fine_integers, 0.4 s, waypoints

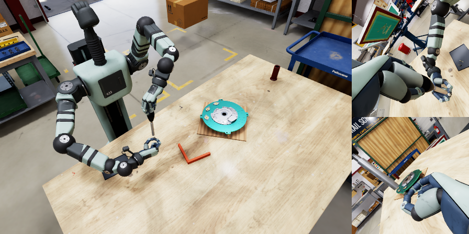R 516 -20 150, -64 77 4, 77 64 -7, 0, tips 17 35 90, 16 45 91, 6 38 53, -8 37 47. L 507 -5 327, 8 -17 -98, -21 96 -18, 27, tips 13 -19 105, 20 -59 105, 5 -57 105, -9 -36 47. Base. Camera 1124 -329 983, -56 41 -72, 65 75 -7
51624,-1970,15023,-7137,-13921,-6466,0,1701,3470,9010,1598,4484,9117,578,3771,5306,-836,3660,4681,50689,-458,32692,-3352,30491,-2689,2683,1281,-1875,10452,1964,-5897,10535,540,-5740,10537,-850,-3603,4681,0,0,0

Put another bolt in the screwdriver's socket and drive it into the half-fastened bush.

51603,-1969,15036,-7136,-13922,-6467,0,1707,4469,8410,1755,3544,8467,575,3771,5365,-911,3639,4747,50813,-233,32540,-3250,30633,-2744,1181,1518,-4779,9447,1762,-4333,10108,440,-4549,10111,-848,-3600,4677,-3,7,1
